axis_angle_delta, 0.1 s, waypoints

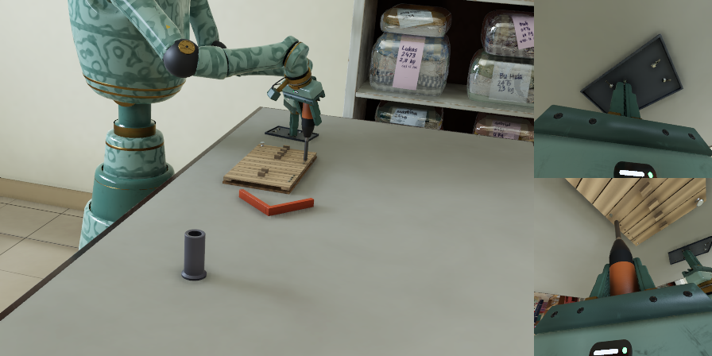R 549 -52 143, 23 40 -89, -87 50 0, 37. L 442 228 15, 1 0 -100, -50 87 0, 2. Base. Camera 902 -1881 643, -23 91 -34, 96 27 6

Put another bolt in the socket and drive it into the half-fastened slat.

right position: 0.0 -0.1 -0.4; rotation: 0.25 0.95 0.18 1.0; gripper: 0.0
left position: 0.0 0.1 1.3; rotation: -0.23 0.97 -0.03 0.6; gripper: 0.0
base: 0.0 -0.1 0.0
